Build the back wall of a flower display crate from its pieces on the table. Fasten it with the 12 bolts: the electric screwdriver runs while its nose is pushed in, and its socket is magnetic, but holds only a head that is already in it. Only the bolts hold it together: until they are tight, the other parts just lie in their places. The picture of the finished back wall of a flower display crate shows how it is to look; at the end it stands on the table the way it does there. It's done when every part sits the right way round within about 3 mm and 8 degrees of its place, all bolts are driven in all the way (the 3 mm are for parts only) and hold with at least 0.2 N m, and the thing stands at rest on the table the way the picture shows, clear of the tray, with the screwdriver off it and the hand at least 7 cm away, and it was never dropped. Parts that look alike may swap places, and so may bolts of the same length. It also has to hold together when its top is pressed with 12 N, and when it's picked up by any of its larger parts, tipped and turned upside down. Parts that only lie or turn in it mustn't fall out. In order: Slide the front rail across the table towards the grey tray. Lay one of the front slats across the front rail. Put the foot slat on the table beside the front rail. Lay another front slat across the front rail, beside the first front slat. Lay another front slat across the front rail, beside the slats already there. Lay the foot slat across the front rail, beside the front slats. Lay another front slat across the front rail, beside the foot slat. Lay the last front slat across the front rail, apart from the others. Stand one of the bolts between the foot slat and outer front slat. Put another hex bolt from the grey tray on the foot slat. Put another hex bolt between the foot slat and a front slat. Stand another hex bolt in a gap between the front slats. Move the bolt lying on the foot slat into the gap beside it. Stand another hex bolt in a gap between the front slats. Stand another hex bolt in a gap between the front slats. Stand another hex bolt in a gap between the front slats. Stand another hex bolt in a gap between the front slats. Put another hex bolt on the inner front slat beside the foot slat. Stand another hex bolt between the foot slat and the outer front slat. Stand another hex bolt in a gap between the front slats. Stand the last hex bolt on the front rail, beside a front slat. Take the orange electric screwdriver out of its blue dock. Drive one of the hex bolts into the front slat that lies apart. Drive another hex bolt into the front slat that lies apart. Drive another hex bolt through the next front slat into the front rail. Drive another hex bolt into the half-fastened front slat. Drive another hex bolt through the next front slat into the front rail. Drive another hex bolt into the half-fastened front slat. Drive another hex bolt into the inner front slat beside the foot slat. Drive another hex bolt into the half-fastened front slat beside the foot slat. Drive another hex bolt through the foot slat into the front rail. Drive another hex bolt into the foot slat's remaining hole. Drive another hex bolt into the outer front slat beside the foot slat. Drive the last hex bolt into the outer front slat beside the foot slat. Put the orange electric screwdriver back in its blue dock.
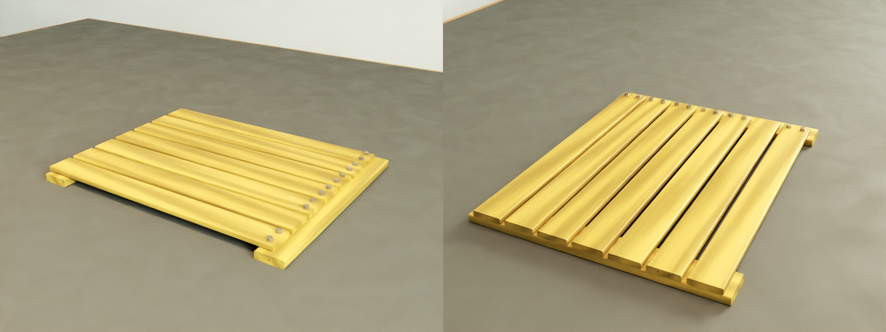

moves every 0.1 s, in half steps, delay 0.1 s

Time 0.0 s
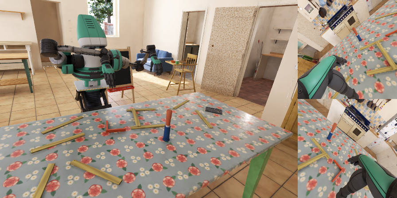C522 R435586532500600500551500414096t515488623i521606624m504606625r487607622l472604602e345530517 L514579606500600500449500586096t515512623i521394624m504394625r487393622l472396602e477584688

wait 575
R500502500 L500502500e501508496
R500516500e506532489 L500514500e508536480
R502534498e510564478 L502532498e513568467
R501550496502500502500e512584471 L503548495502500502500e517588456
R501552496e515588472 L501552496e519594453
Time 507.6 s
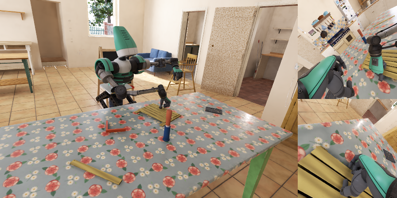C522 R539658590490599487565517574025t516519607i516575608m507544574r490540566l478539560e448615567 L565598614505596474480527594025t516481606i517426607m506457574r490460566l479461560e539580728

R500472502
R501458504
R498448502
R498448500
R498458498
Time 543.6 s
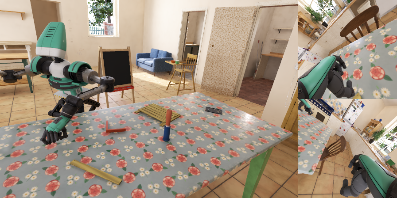C522 R223599499506597475522475406024t516520607i516574608m507544574r490540566l478539560e203606601 L394630416502599488556509583025t516481606i517426607m506457574r490460566l479461560e432584521

L591540493503486493500
L591540495501486494500
L589540496500484492500
L587538494502484491500
L580536493503486493500
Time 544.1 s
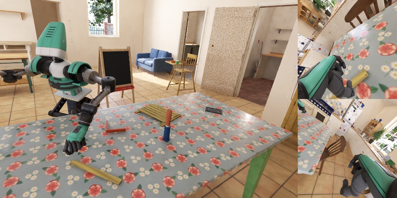C522 R223598499506597475522475406024t516520607i516574608m507544574r490540566l478539560e203606601 L418641415510599491544504590025t516481606i517426607m506457574r490460566l479461560e433586523

L573532495501488494500
L556522496501492494500
L536514498501494496500
L518508500
hold
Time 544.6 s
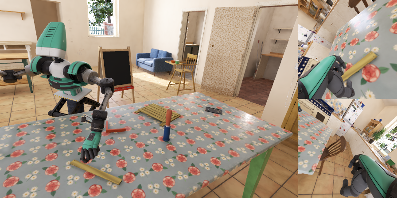C522 R223598499506597475522475406024t516520607i516574608m507544574r490540566l478539560e203606601 L435649414516599494535500594025t516481606i517426607m506457574r490460566l479461560e431588521

hold
L500498500
hold
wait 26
L495504497
L489510494500502500500
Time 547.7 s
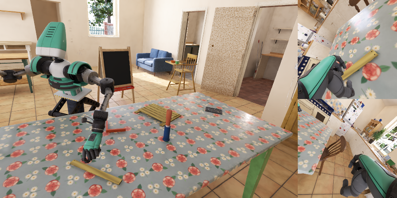C522 R223598499506597475522475406024t516520607i516574608m507544574r490540566l478539560e203606601 L436649414516598494535500594025t516481606i517426607m506457574r490460566l479461560e431588521

L478522490500504500500
L468532486500506500500
L466536485
L470532486500504500500
L482528492
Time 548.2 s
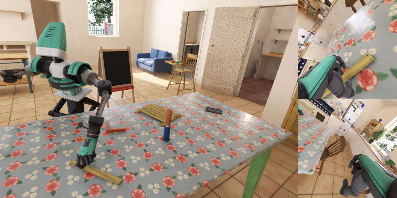C522 R223598499506597475522475406024t516520607i516574608m507544574r490540566l478539560e203606601 L430656411516599494538500593025t516481606i517426607m506457574r490460566l479461560e428591517

L493522495
L498516498
L500510500
hold
L498502500
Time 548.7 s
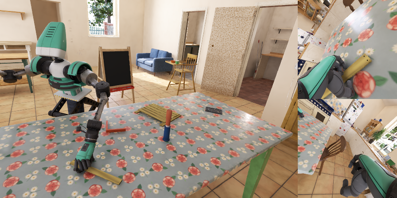C522 R223598499506597475522475406024t516520607i516574608m507544574r490540566l478539560e203606601 L428661409516598493539500592025t516481606i517426607m506457574r490460566l479461560e425593515

Lt500497500i500504500
Lt501495500
L500502500i501504501
Li500503501
Lt500498500
Lt500500499i500502500l500500499
Lt500497499i501504499m500500497r500500498l500500498
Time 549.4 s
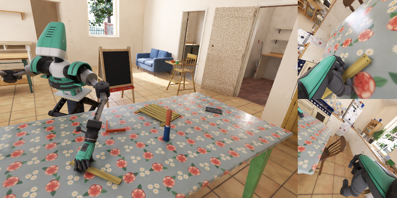C522 R223598499506597475522475406024t516520607i516574608m507544574r490540566l478539560e203606601 L427661409516599493539500592017t517476606i517431607m506457574r490460566l479461560e425594515

Lt500495499i501506498r500500497l501500497
Lt500497500i500504500m500500497r500500497
Li500504500m500500497r500500497l500500497
Lt501496499i501505499m500500497r500500497
Lt501495498i501506498m500500497r500500497l500500498
Lt501494498i501507498m500500497r500500497l500499498
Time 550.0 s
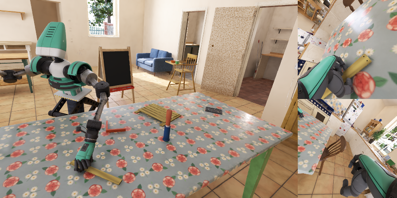C522 R223598499506597475522475406024t516520607i516574608m507544574r490540566l478539560e203606601 L427661409516598493539500592015t517474606i517433607m506457569r490460561l479461555e425594515

Lm500500497l500499498
Lm500500497r500499498l500499498
Lm500500497r500499498l500499498
Lm500499498
Lr499499499l500499499
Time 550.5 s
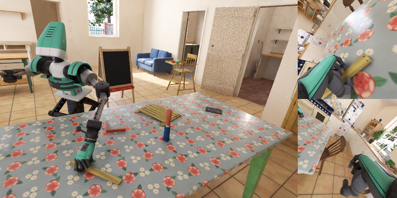C522 R223598499506597475522475406024t516520607i516574608m507544574r490540566l478539560e203606601 L427661409516599493539500592015t517474606i517433607m506456564r490459557l479459552e425594515

Lm500499499r499499499l500499499
Lm500499499
Lr500499499
L502500500
L500496500r500499499
L496490503498498500500
L493486506498494500500r500499500e512482510
L482488512500486500500
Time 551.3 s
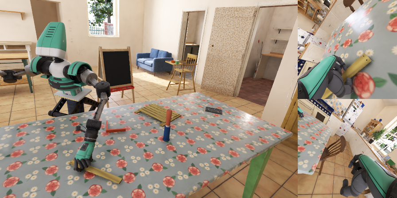C522 R223598499506597475522475406024t516520607i516574608m507544574r490540566l478539560e203606601 L427660410516599493539500592015t518474607i517433608m506455563r490457556l478458551e426593515

L466492522502476500500
L455498530502470500500
L450498533500468500500
L450498533500466500500
L450498533500464500500
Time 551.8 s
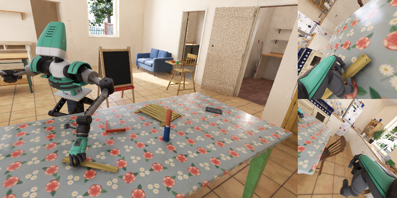C522 R223598499506597475522475406024t516520607i516574608m507544574r490540566l478539560e203606601 L417659417517598497515500599015t518474607i517433608m506455563r490457556l478458551e431588520

L452500535500464500500
L454500534500464500500
L454500536500464500500
L454500536500464500500t499494497
L456500536502466500500
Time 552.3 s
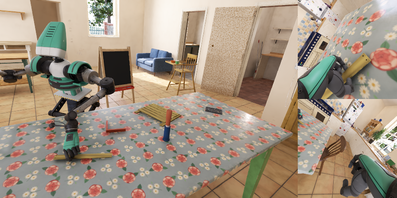C522 R223598499506597475522475406024t516520607i516574608m507544574r490540566l478539560e203606601 L404659426517598502482501598015t518474607i517433608m506455563r490457556l478458551e432588521

L458500535502466502500
L458500535502466502500t500494498
L458500535500466500500
L462500534500466500500
L468502531502470500500
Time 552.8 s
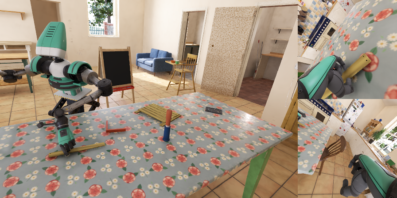C522 R223598499506597475522475406024t516520607i516574608m507544574r490540566l478539560e203606601 L393659436515599507452501588015t517474607i517433608m506455563r490457556l478458551e429590518

L476506523502478500500e484502483
L487508515502486500500
L493508508
L498506502t500495498i501506498
Lt500498499i500502499
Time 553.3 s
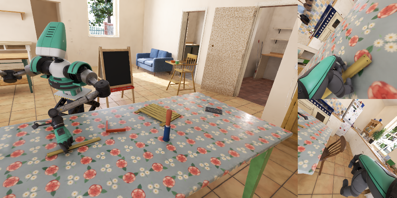C522 R223598499506597475522475406024t516520607i516574608m507544574r490540566l478539560e203606601 L388661440514599510440500580015t517474607i517433608m506455563r490457556l478458551e426591515

L502502500t500501500i500499500
hold
Lt500503500i500498500
Lt500503500i500497500
Lt499506500i499493500m500500501r500501501l500500501
Li499492500m500501505r500502503l500502504
